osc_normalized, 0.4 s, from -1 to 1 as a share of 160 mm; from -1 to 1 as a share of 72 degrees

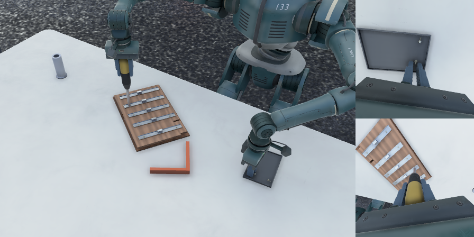R 482 -356 938, -1 0 -100, 52 -86 -1, 33. L 520 186 776, 0 0 -100, 100 -4 1, 10. Base. Camera 1266 363 1692, -62 -39 -68, -54 84 1

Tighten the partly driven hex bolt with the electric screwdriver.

[0.002, 0.003, 0.022, 0.001, 0.001, 0.023, 0.99, 0.000, 0.000, 0.000, 0.000, 0.000, 0.000, 0.81, 0.000, 0.000, 0.000]
